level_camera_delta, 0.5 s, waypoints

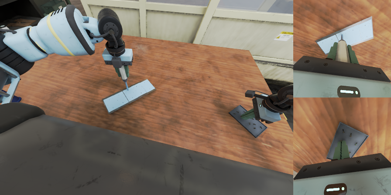R 497 470 177, 0 100 -1, 40 0 92, 2. L -115 350 353, 0 100 -1, 100 0 -6, 30. Base. Camera 1257, 0 85 53, 100 0 0

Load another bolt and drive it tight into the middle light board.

R500500500500500500498 L498501499500500500485 B500500500
